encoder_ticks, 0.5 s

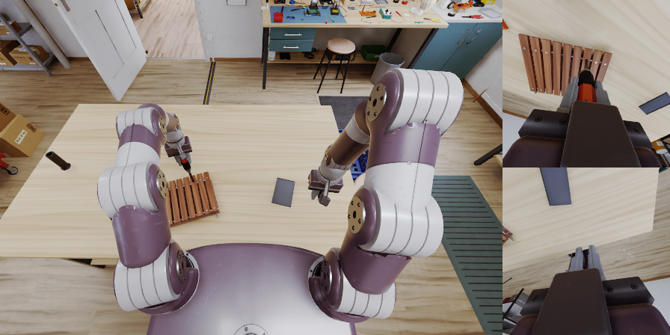R joints 7 24 16 126 1 14 -2, 351 -221 1054, -1 1 -100, -11 -99 -1, 12. L joints 14 53 28 57 0 42 6, 543 305 973, -1 0 -100, 34 -94 -1, 31. Torso joints 867. Base. Camera 13 2 1731, 55 1 -83, 2 -100 0
2122,2326,2231,3481,2062,2204,2031,12,2204,2652,2368,2693,2045,2525,2120,31,867,0,0,2048

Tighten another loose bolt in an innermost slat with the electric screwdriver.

2122,2326,2231,3480,2061,2205,2031,12,2204,2661,2367,2687,2045,2525,2120,0,867,0,0,2048
